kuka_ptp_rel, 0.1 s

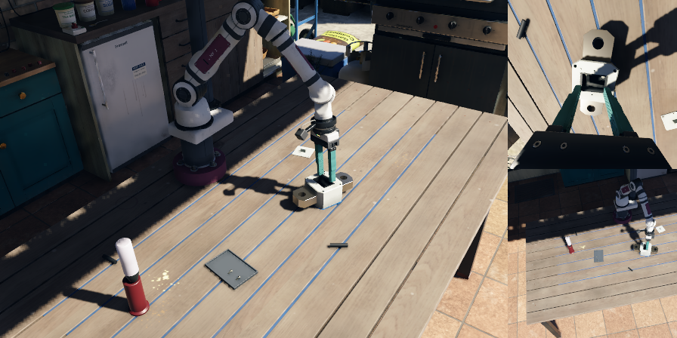R joints -17 34 107 -18 38 -53, 404 106 80, 12 -5 -99, -91 38 -13, 44. Camera 943 -900 860, -52 65 -56, 80 60 -4

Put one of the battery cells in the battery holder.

PTP_REL {A1 -0.30, A2 0.10, A3 -0.07, A4 -0.41, A5 0.31, A6 0.70}
GRIP(37.3)
